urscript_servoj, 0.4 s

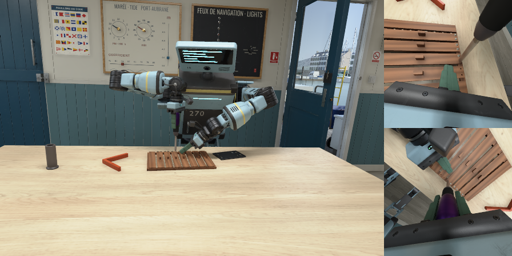R joints 143 49 -97 127 105 -89 17, 404 -193 914, 0 0 -100, 87 -50 0, 34. L joints 130 7 -118 94 132 -19 134, 440 -158 789, -13 -74 -67, -98 18 -1, 0. Torso joints 311. Base. Camera 1620 -242 1194, -97 11 -23, 10 99 4
servoj([2.4936, 0.8612, -1.6934, 2.2217, 1.8284, -1.5508, 0.2974]) # right
rq_move(176) # right
servoj([2.2611, 0.1170, -2.0582, 1.6434, 2.3074, -0.3298, 2.3347]) # left
rq_move(255) # left
set_torso([0.311])
set_base([0.000, 0.000, 0.0000])

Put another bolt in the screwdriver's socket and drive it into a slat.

servoj([2.4865, 0.8633, -1.6980, 2.2230, 1.8214, -1.5437, 0.2963]) # right
rq_move(255) # right
servoj([2.2595, 0.1150, -2.0592, 1.6401, 2.3074, -0.3331, 2.3341]) # left
rq_move(254) # left
